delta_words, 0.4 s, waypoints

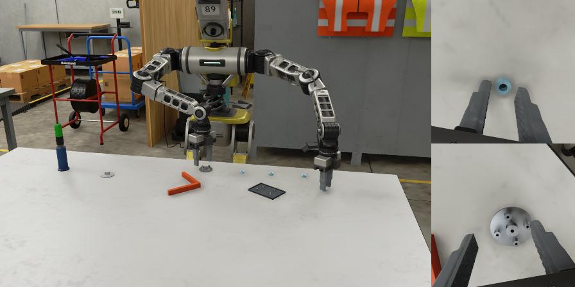R -59 655 1661, 0 100 0, 72 1 69, 61. L 397 673 1451, 1 100 0, 67 -1 74, 28. Base. Camera 697, 0 33 94, 100 1 0

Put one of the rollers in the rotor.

R left 67 up 10 near 8 cw 24 close 28 L down 9 tipaway 0 B500500500
